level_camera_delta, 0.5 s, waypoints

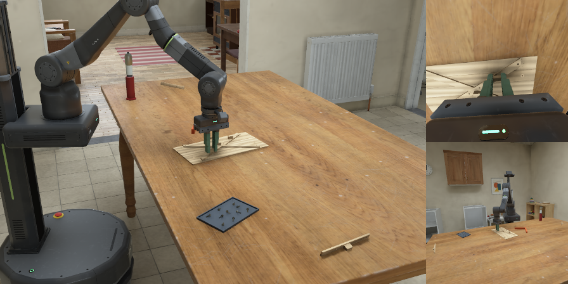R -4 631 1425, 0 100 1, -87 0 -50, 17. Base. Camera 1420, 0 39 92, 100 0 0

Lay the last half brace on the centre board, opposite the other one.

R500503501500500500493 B500500500
